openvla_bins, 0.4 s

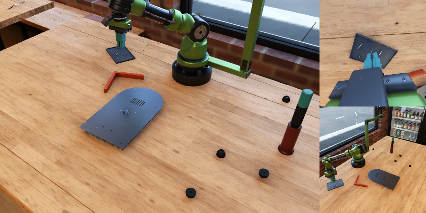R -182 -293 1422, -2 80 60, 88 30 -37, 6. Camera 720, 0 -77 -63

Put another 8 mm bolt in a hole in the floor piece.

132 145 58 86 75 105 0
